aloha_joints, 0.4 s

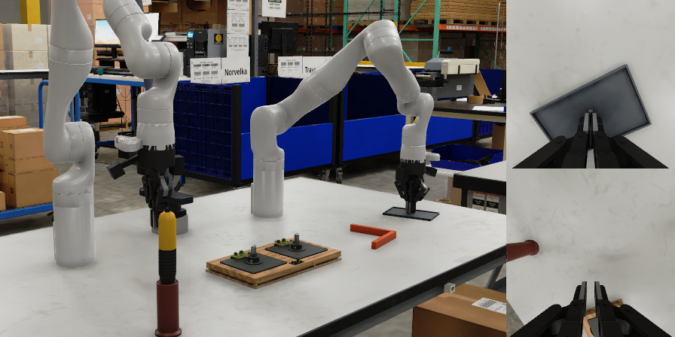R joints -8 13 -8 121 3 46 67, 379 -331 931, 0 0 -100, -94 35 0, 11. L joints -8 56 63 111 -63 57 24, 360 643 788, 0 0 -100, 98 -21 0, 2. Camera 1469 -1156 1275, -69 70 -18, 71 71 1
[-0.138, 0.984, 1.098, 1.930, -1.094, 0.987, 0.421, 0.02, -0.132, 0.226, -0.147, 2.108, 0.045, 0.810, 1.169, 0.13]

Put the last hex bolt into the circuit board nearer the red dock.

[-0.122, 0.937, 1.120, 1.928, -1.035, 1.017, 0.428, 0.00, 0.021, 0.249, -0.082, 2.072, -0.062, 0.841, 0.917, 0.13]
